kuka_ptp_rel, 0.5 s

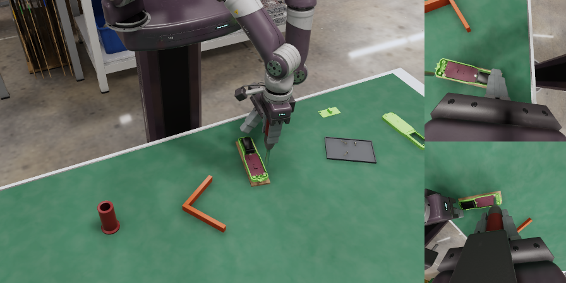R joints -26 47 28 56 -1 49 -50, 515 31 937, -1 -1 -100, 97 -24 -1, 32. L joints -3 46 40 88 76 36 10, 379 42 842, -9 -57 -82, -99 16 0, 0. Torso joints 779. Base. Camera 1166 -463 1682, -64 32 -69, 44 90 1

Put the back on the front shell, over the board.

R: PTP_REL {A1 -0.21, A2 0.23, A3 -0.16, A4 -0.22, A5 -0.12, A6 0.20, A7 0.28}
R: GRIP(22.3)
L: PTP_REL {A1 0.30, A2 0.05, A3 0.01, A4 -0.02, A5 -0.18, A6 0.12, A7 -0.13}
SET_base({forward 0.0, left 67.3, turn_left 0.01})
